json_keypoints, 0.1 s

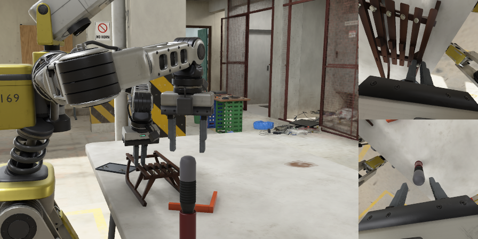R 312 -345 249, 0 0 -100, 87 -50 0, 56. L 294 61 109, 0 27 -96, -100 -2 -1, 11. Base. Camera 22 -1134 447, 32 93 -16, 95 -32 0
{"right": {"points": [312.5, -344.9, 368.8, 279.2, -326.0, 249.0, 345.0, -363.9, 248.7]}, "left": {"points": [293.7, 28.2, 224.6, 278.6, 60.4, 108.9, 309.8, 60.9, 109.2]}, "base": [0.0, 0.0, 0.000]}

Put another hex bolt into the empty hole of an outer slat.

{"left": {"points": [296.1, 33.2, 246.2, 280.8, 63.4, 130.0, 312.0, 63.9, 130.2]}}
